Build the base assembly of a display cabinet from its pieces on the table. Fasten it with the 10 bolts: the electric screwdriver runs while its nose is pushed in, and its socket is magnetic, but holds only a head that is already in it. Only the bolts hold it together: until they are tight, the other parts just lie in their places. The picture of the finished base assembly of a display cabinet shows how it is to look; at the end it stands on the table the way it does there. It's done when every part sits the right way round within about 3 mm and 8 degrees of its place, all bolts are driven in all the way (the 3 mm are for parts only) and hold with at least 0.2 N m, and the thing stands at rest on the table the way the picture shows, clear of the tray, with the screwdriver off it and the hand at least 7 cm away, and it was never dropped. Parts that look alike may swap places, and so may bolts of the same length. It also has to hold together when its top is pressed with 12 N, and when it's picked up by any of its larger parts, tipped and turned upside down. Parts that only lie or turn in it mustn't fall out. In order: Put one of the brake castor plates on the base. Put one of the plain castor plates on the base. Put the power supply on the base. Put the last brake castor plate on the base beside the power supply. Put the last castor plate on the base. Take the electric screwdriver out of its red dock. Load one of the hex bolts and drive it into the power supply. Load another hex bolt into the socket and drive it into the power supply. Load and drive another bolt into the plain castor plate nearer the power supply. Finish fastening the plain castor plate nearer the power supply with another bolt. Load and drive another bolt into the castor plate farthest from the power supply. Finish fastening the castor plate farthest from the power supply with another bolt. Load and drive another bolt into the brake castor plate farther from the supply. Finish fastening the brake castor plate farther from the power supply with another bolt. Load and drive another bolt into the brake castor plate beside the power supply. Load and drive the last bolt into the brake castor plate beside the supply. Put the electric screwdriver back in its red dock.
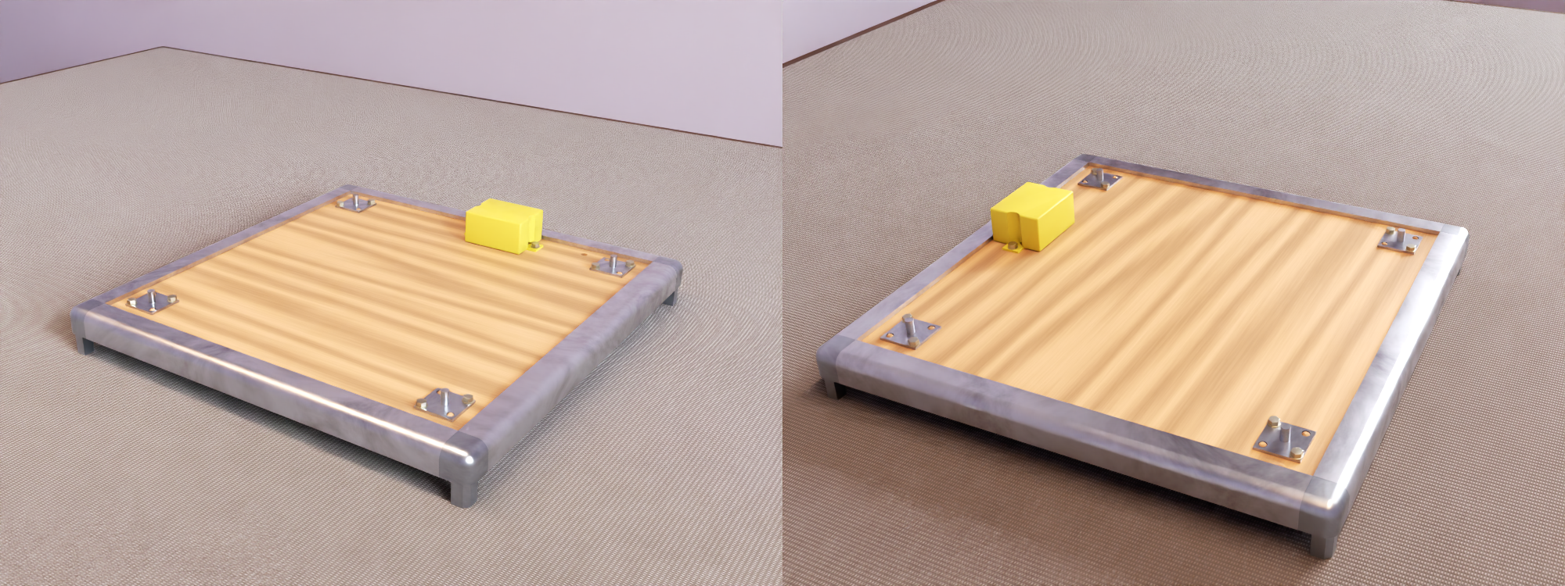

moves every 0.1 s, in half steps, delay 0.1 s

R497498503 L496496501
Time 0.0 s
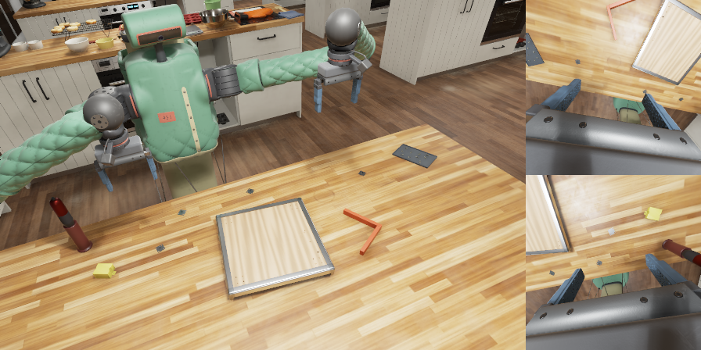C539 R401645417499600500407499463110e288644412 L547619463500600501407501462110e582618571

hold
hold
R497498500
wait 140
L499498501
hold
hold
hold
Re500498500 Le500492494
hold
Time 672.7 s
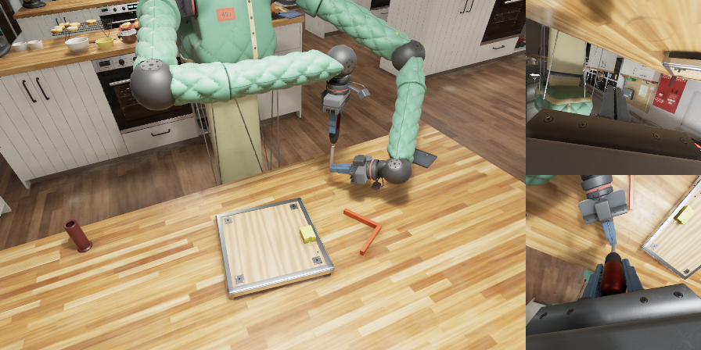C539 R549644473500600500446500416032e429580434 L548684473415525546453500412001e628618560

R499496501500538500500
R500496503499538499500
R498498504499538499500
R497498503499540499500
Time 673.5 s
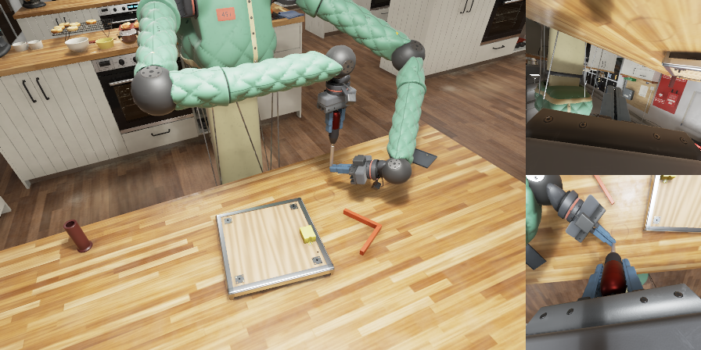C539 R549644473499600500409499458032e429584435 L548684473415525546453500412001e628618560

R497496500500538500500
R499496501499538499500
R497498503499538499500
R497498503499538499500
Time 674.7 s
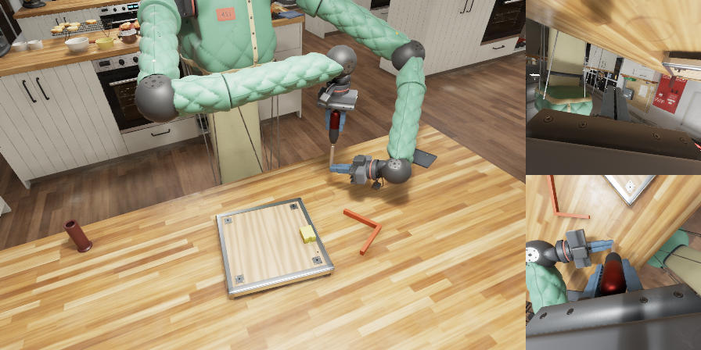C539 R549644473499600500409499541032e428590436 L548684473415525546453500412001e628618560

R497498503499538499500
R499498501499538499500
R499498501500536500500
R497498500499522499500
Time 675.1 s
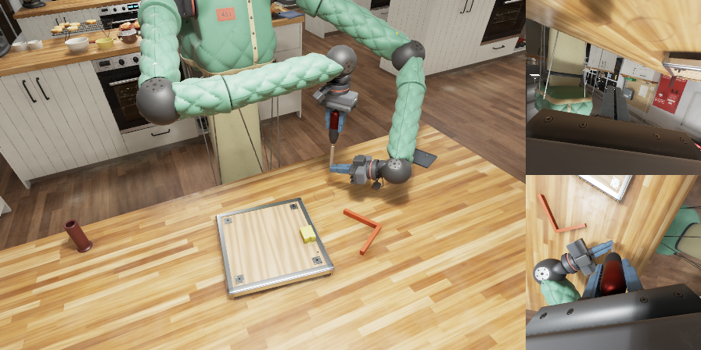C539 R549644473499600500424499564032e429592437 L548684473415525546453500412001e628618560

hold
hold
hold
Re507482496
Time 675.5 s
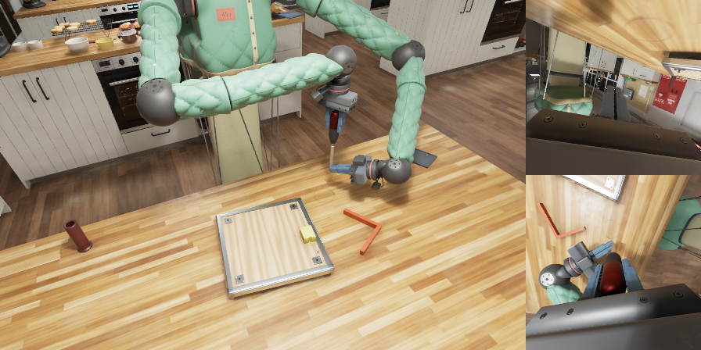C539 R549644473499600500426499567032e428592437 L548684473415525546453500412001e628618560

hold
R499496501
hold
hold
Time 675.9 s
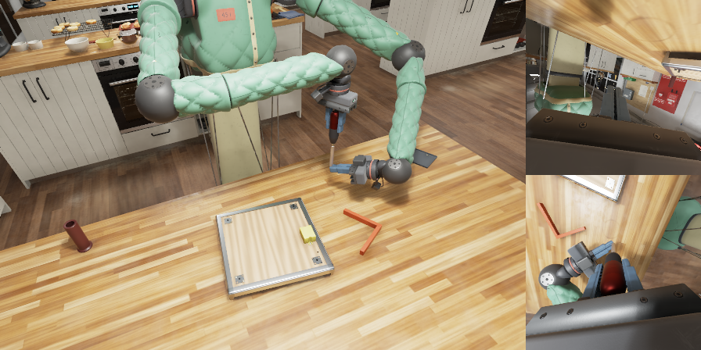C539 R549644473499600500426499567032e428589436 L548684473415525546453500412001e628618560

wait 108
L499496501500500500514
L499496501500500500510
hold
R497496503500500500500
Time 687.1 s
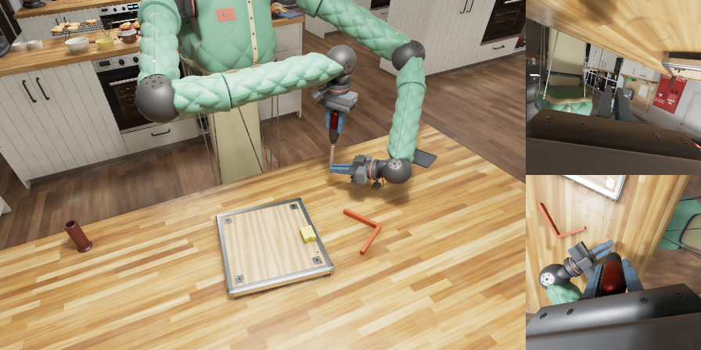C539 R549644473500600500426500567032e428590436 L548684473415525546453500412011e628618560

hold
hold
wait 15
R497486500 L513494493
R496476496 L533490485
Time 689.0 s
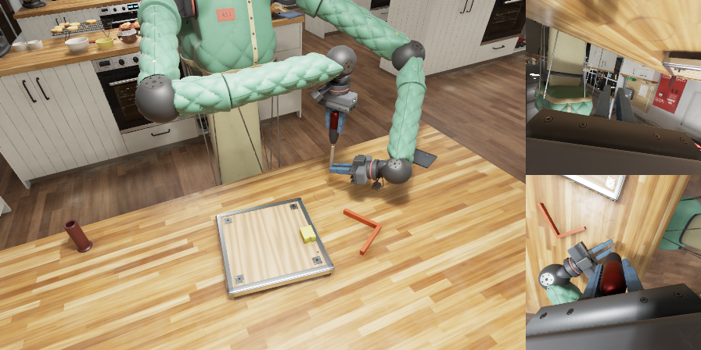C539 R549644473500600500426500567032e428589436 L548684473414524546453500412011e628618560

R492474472500496500500 L561488489502500496500
R484478443500492500500 L583490500500498492500
R478486419500484500500 L596498519499494482500e525468520
R474496406500474500500 L600506538501490472500
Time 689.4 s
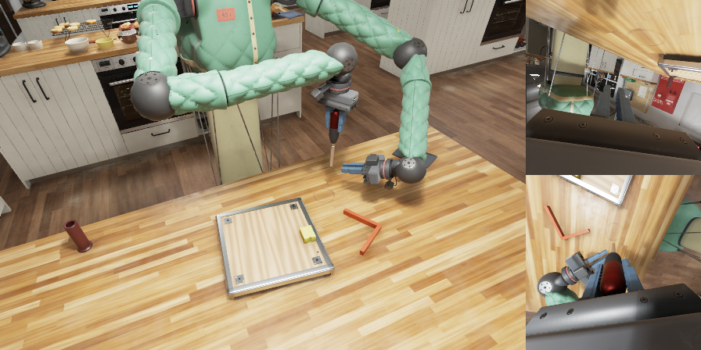C539 R547640465499600500423500564032e423586434 L563682471415528545454502411011e632613563

R472506402500468500500 L595508547499486462500
R470510399499464499500 L594510552498484455500e543448559
R471510400499462499500 L592512553498484452500
R473508399499460499500 L594516552498482452500
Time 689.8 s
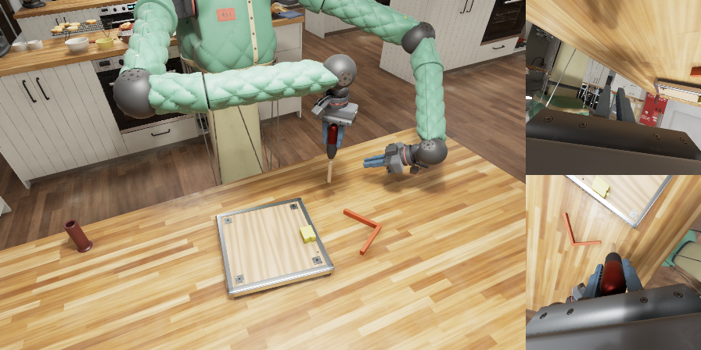C539 R542643443500600500410500543032e414583433 L584685481422552536466513407011e643600579

R475508402500462500500 L594516549497482453500
R477508403500462500500 L597512546495482455500e524454554
R478508405499462501500 L597512546494482453500
R478506405497462500500 L598512550494482453500
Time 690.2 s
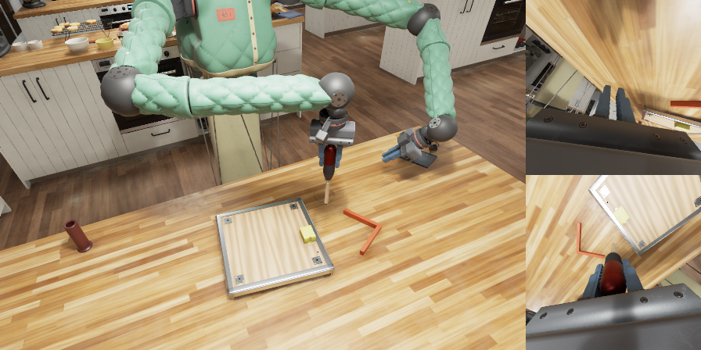C539 R537645422500600500401500516032e410581433 L605689491440576525484519403011e649590594

R477506403499462499500 L598512550493482455500
R474508403500462500500 L595508547490484457500
R474512400500468500500 L597506549490484457500e509470553
R478516405499476499500 L599506552490484457500
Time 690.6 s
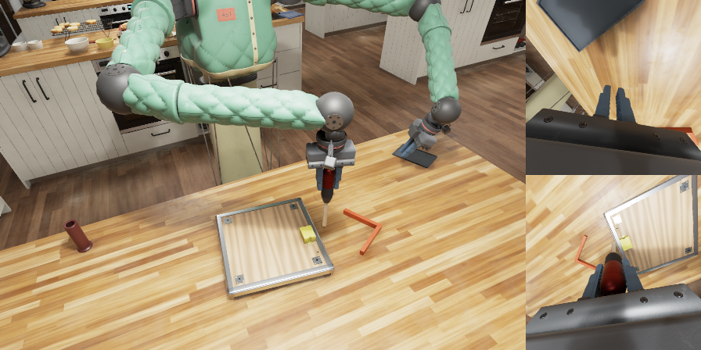C539 R533648401499600500401499488032e410580432 L626692501465593513503515401011e652582610

R485522432499486499500 L596508552490486460500
R490528460 L599508555490488463500
R495520486499498501500 L596508554491490470500e499484540
R499506499 L588510554492494480500
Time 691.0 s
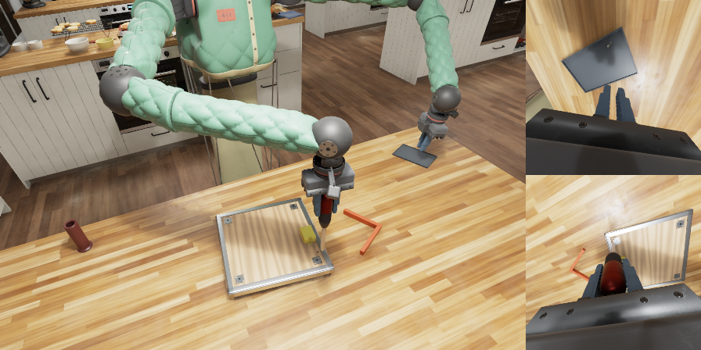C539 R530654388500600500402500480032e411582433 L648694512491600504516505401011e652576624

L564522541495498486500
L532536522
L507526504
R496496498
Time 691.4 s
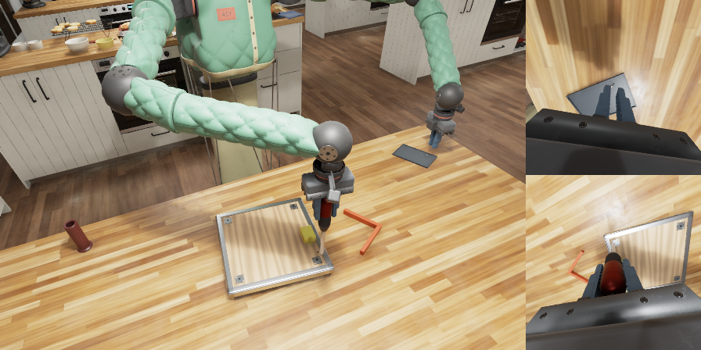C539 R530654388499600499402499479032e411582433 L659699519499600501518501402011e652576627

hold
hold
hold
L499496501
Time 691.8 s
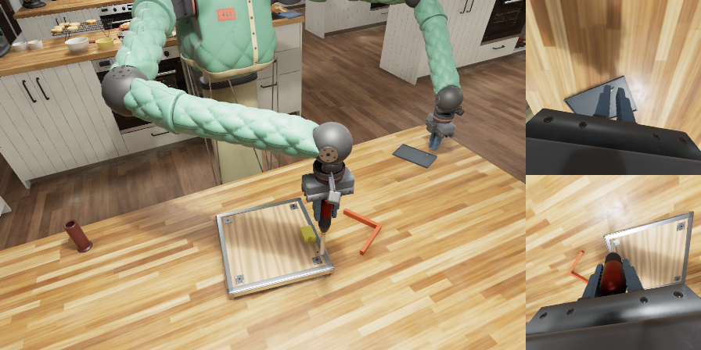C539 R530655388499600499402499479032e411582433 L659701519499600501518501402011e652577627

hold
hold
hold
hold
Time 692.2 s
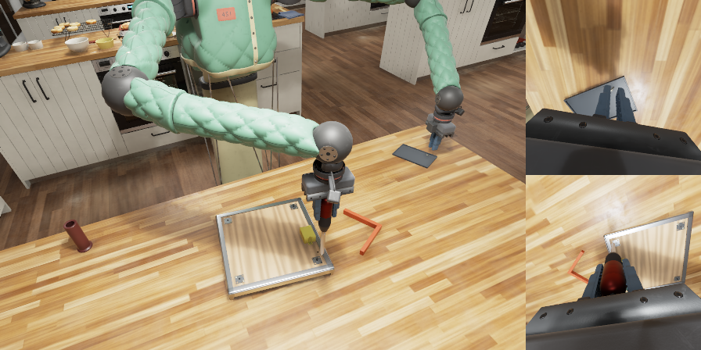C539 R530655388499600499402499479032e411582433 L659701519499600501518501402011e652577627

hold
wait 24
R499498501 L496498501
R499516501501500499500 L487506501500498500500
R499534501 L479516498
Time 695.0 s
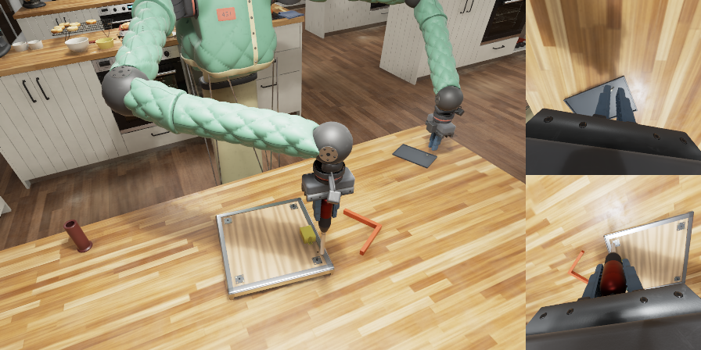C539 R530656388500600500402500479032e412583433 L658702519499600501518501402011e652577626

R497536500 L476524498
R499524501 L477528497
R497512503 L486528500499498499500
L493520501
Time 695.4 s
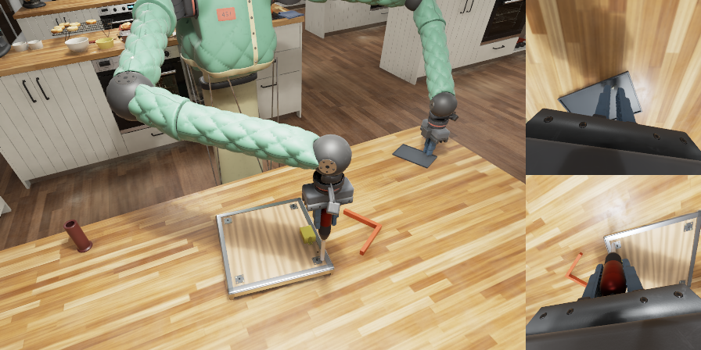C539 R531663388500600500402500479032e413586434 L655708518499600501519501402011e651580624

R496494501 L499508501
hold
hold
hold
hold
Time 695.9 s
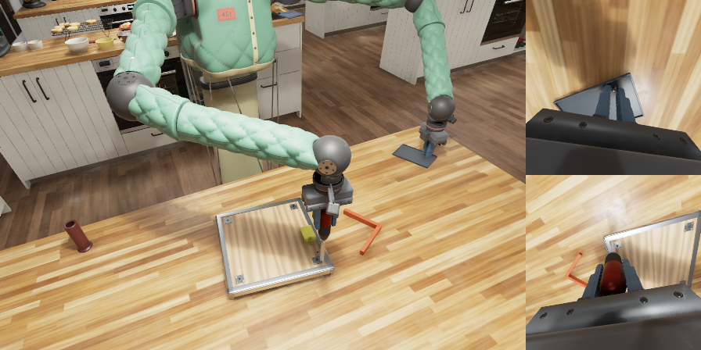C539 R530663388500600500402500479032e413586434 L655710518499600500519501402011e651581623

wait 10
L496496501
L494498503
hold
hold
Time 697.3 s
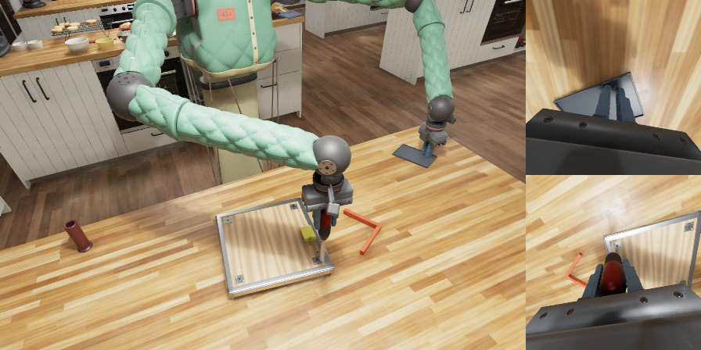C539 R530663388500600500402500479032e413586434 L654710518499600500519500402011e651581623

L497498503500500500497
hold
hold
L497498500500500500497
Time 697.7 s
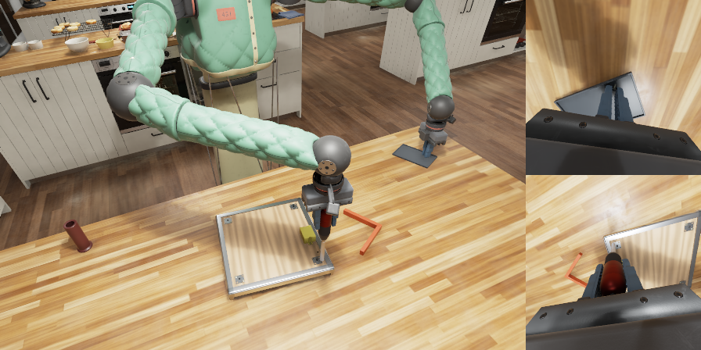C539 R530663388500600500402500479032e413586434 L654710519499600500519501402007e651581623

hold
hold
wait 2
L499498501500500500508
hold
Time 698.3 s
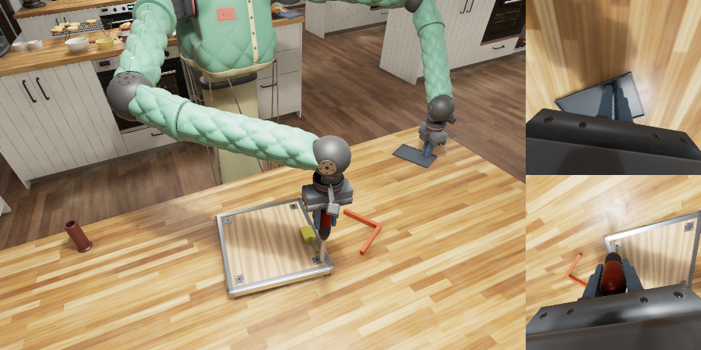C539 R530663388500600500402500479032e413586434 L654710518499600501519501402006e651581623

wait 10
L497492500
L497486500
L492484494
L485488487
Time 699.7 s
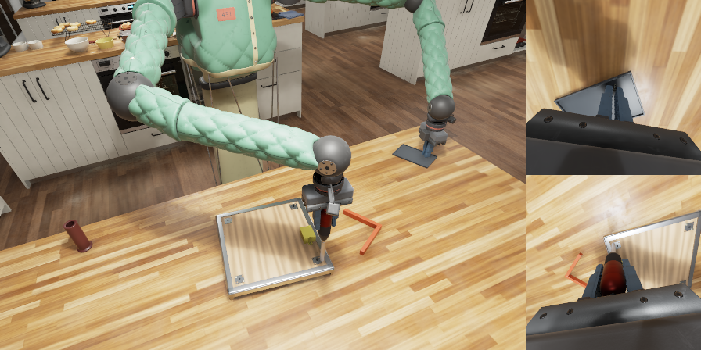C539 R531663388500600500402500479032e413586434 L654709518499600501519501402006e651580623

L483498485e501510466
L490508493
L496508498
L497504503
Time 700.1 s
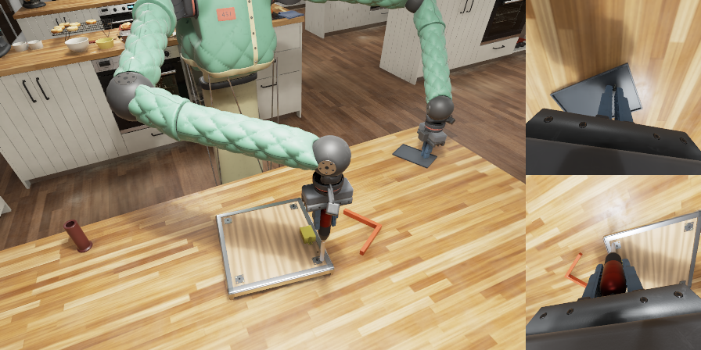C539 R530663388500600500402500479032e413586434 L652710516499600501519501402006e651581621

hold
hold
hold
hold
hold
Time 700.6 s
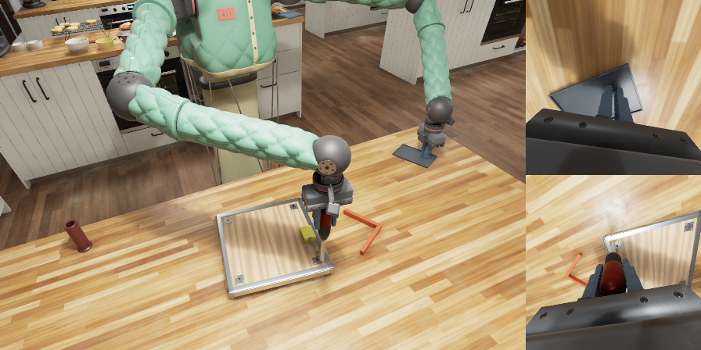C539 R530663388500600500402500479032e413586434 L652710516499600501519501402006e651581621

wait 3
L497498503500502500515
L497498503500502500507
L499498501500500500500
hold
